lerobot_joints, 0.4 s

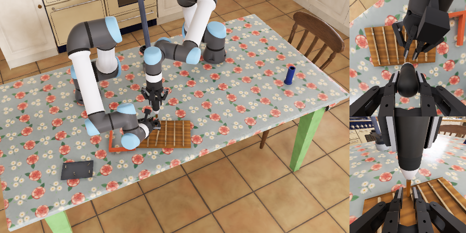R joints -5 30 100 72 55 20, 483 -181 853, -63 63 -44, 70 71 1, 20. L joints 44 28 78 109 91 14, 458 -152 952, 4 -2 -100, -50 -87 0, 35. Camera 1603 -565 2151, -62 28 -73, 42 91 -1
{"right_j1.pos": -4.6, "right_j2.pos": 29.6, "right_j3.pos": 99.9, "right_j4.pos": 72.2, "right_j5.pos": 54.6, "right_j6.pos": 20.1, "right_grip.pos": 23, "left_j1.pos": 44.3, "left_j2.pos": 27.9, "left_j3.pos": 78.5, "left_j4.pos": 108.6, "left_j5.pos": 90.7, "left_j6.pos": 14.4, "left_grip.pos": 41}

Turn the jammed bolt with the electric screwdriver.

{"right_j1.pos": -4.6, "right_j2.pos": 29.6, "right_j3.pos": 99.8, "right_j4.pos": 72.1, "right_j5.pos": 54.6, "right_j6.pos": 20.1, "right_grip.pos": 23, "left_j1.pos": 44.3, "left_j2.pos": 27.6, "left_j3.pos": 78.5, "left_j4.pos": 108.7, "left_j5.pos": 90.6, "left_j6.pos": 14.3, "left_grip.pos": 30}
